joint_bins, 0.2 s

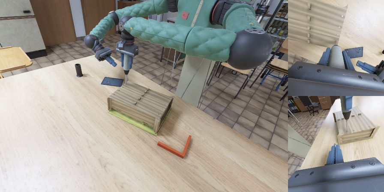R joints 60 46 -75 101 -53 67 -81, 675 -79 169, -41 76 -50, 88 48 0, 2. L joints 88 38 -95 117 84 -86 -73, 669 71 232, 2 1 -100, 48 -88 1, 37. Torso joints 724. Base. Camera 1028 725 621, -48 -61 -63, -83 55 9

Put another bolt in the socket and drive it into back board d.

128 128 128 128 128 128 128 0 128 128 128 128 128 128 128 62 128 128 128 128
